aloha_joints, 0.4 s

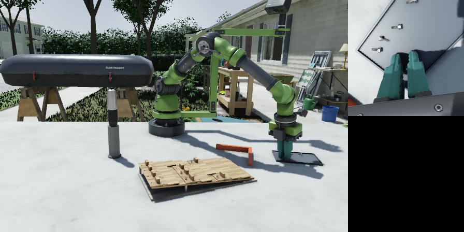R joints -33 51 23 78 -24 60 89, 323 415 18, -13 16 -98, 79 61 0, 11. Camera 1157 4 359, -97 2 -24, 2 100 1
[-0.577, 0.898, 0.400, 1.364, -0.415, 1.039, 1.546, 0.12]

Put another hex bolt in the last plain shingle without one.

[-0.689, 0.872, 0.289, 1.337, -0.531, 1.123, 1.615, 0.12]
